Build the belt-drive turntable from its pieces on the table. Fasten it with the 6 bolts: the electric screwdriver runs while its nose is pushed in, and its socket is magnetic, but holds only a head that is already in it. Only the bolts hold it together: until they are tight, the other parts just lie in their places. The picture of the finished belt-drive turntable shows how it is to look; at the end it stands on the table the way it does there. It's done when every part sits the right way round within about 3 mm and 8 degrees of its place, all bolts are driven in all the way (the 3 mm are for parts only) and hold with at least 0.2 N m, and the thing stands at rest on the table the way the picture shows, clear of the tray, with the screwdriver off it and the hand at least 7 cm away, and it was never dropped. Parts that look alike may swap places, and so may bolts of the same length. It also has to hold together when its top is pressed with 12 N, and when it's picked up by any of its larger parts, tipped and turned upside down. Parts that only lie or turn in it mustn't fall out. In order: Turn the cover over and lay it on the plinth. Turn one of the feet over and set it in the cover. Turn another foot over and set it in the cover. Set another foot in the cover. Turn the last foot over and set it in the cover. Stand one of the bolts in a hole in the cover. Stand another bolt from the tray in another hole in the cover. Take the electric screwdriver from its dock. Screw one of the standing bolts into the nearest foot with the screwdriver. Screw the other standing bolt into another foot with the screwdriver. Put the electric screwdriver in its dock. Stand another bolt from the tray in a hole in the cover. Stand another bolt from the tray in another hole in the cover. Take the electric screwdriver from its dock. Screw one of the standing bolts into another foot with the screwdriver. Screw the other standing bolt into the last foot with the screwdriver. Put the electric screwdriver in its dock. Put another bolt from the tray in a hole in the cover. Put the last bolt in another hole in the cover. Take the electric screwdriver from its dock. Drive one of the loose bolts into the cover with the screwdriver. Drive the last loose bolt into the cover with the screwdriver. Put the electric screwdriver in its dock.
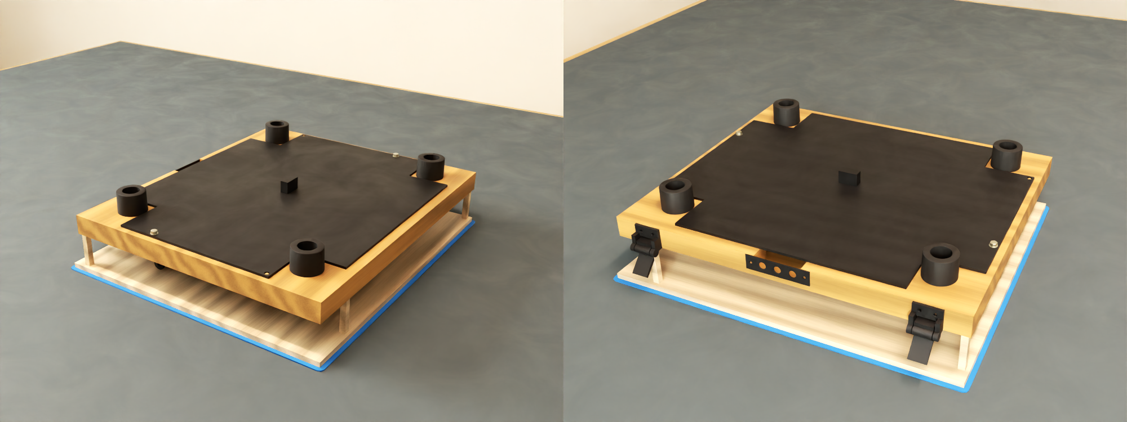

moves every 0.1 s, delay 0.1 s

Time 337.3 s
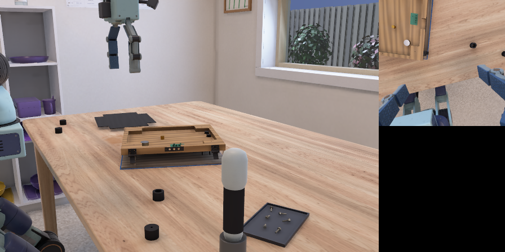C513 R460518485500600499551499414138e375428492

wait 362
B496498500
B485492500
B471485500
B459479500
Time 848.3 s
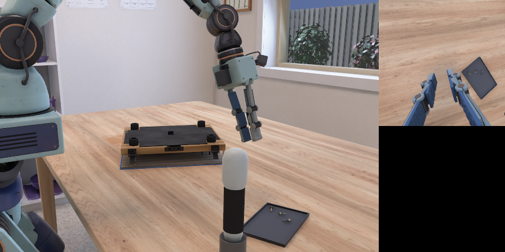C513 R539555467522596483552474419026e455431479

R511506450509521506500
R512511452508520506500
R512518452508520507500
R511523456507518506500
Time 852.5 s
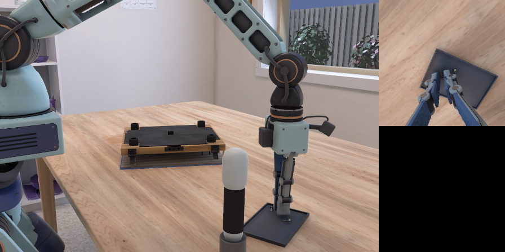C513 R550583429499600499510499401011e487456452

R500502500
R500502500
R500502499
R501502499
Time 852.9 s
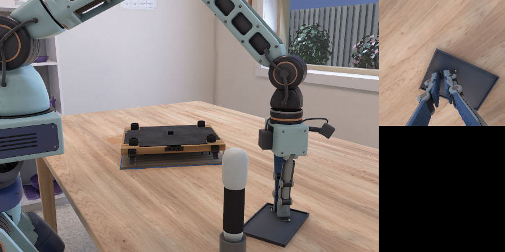C513 R550585429499600499510499401011e488457452

hold
R500501500
R500500500
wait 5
R500500500500500500489
hold
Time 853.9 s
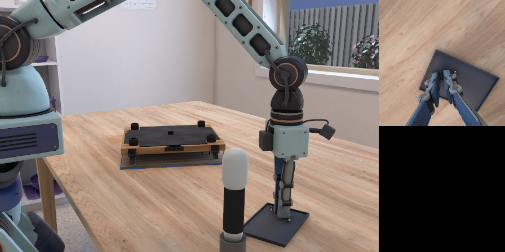C513 R550585429499600499510499401011e488457452

hold
hold
hold
hold
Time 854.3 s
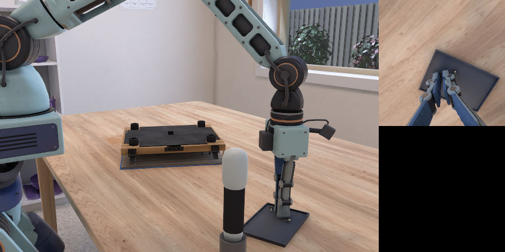C513 R550585429499600499510499401006e488457452

hold
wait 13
R502499499
R504497498
R505499497
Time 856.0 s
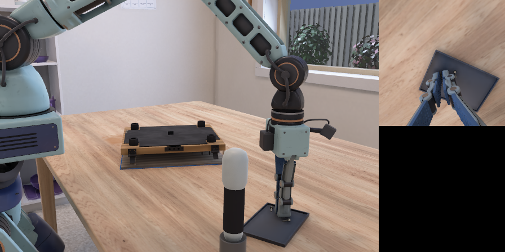C513 R551585428499600499510499401006e488458452

R504502498500500500515
R502502499501500500507
hold
hold
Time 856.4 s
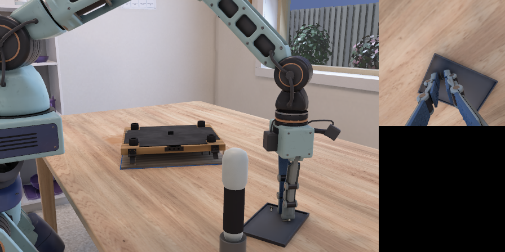C513 R552585428499600499510499400013e489459451

hold
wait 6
R499499500
R497498500
R496498500
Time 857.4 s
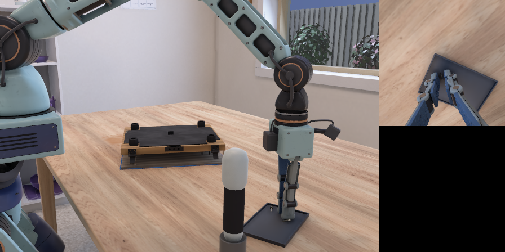C513 R552585428499600499510499400013e489458451

R495500500
R496501500
R498502500
hold
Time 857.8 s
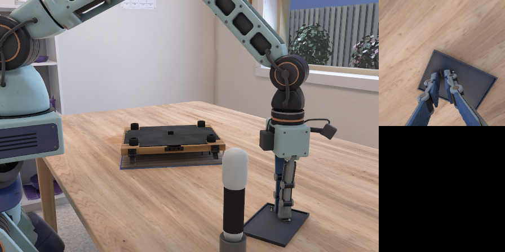C513 R550584428500600499510499400013e488457451

R500502500
R500502499
R500502500
R500500500
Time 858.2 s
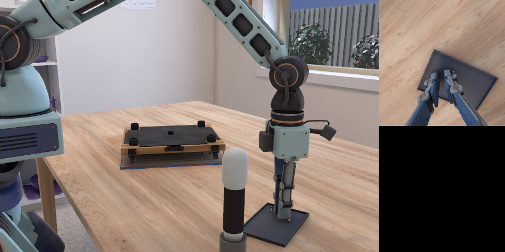C513 R550585428499600499510499400013e488457451

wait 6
R500501500
R500502499500500500493
R500502500500500500493
R500501500500500500490
hold
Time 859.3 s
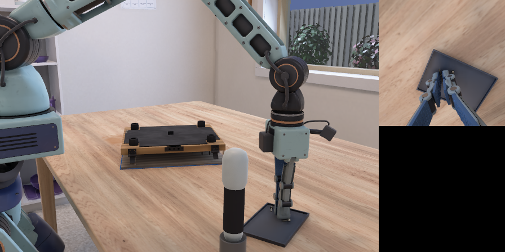C513 R550585427499600499510499400006e488457451

hold
hold
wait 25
R500497501
R500489504
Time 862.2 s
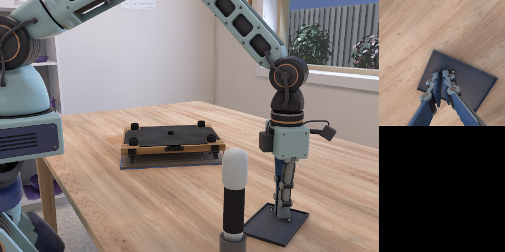C513 R550585427499600499510499400006e488457451

R500483509502502502500
R501483516505505504500
R502487523507507505500
R501489530509508506500
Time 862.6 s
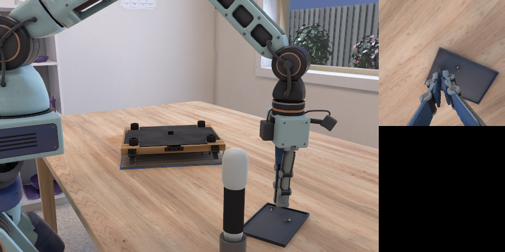C513 R550579432497600503506503400006e487455451

R501490537510509508500
R501490540511510509500
R501492543511511510500
R500493542511511511500
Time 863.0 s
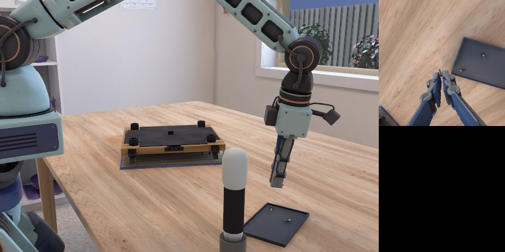C513 R551574447487598518491517402006e488457452

R500494541511511511500
R500493539511511511500
R498492539510511512500
R497492540510510513500
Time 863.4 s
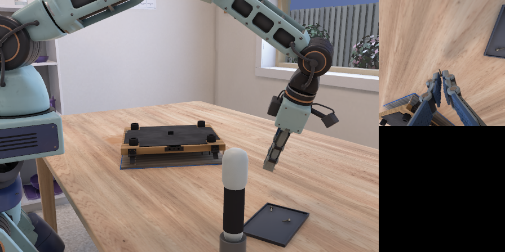C513 R551571465476590536471529409006e492465451

R495494540510509513500
R493496538510509513500
R492496536509509513500
R492495537509509514500
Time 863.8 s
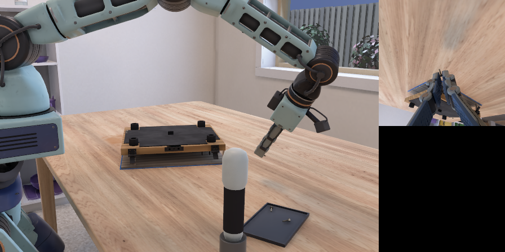C513 R549569482465578552453533418006e495472451

R490495538508508515500
R488496539508508515500
R486496538508508515500
R483496536508507516500e502514507
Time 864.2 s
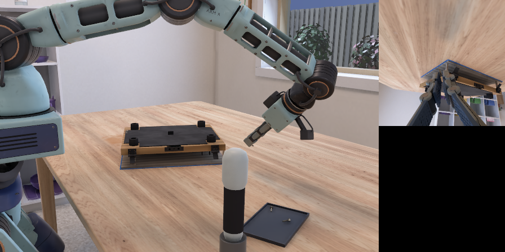C513 R544567499457563565436530429006e496480452

R482496533508506516500
R480496533507505516500
R480495532507505516500
R480497533507505516500
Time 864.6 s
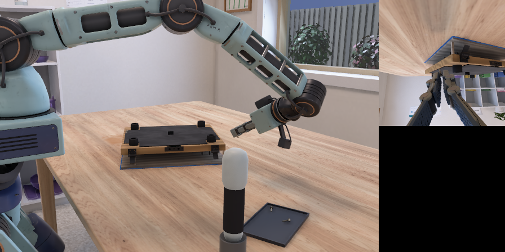C513 R536565514451543576423520439006e497485455

R482498530506504515500
R483500527505502514500
R485503522504502511500
R488505518504502509500
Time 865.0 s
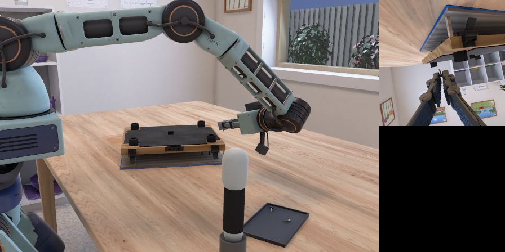C513 R528564527447525581417506444006e498490458

R491507514503501507500
R496510507
R499509502
R500505500
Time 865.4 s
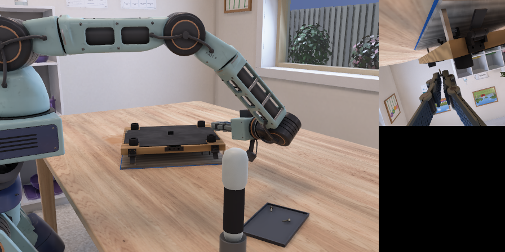C513 R524567533446516583416500446006e498496459

hold
R500500500
hold
hold
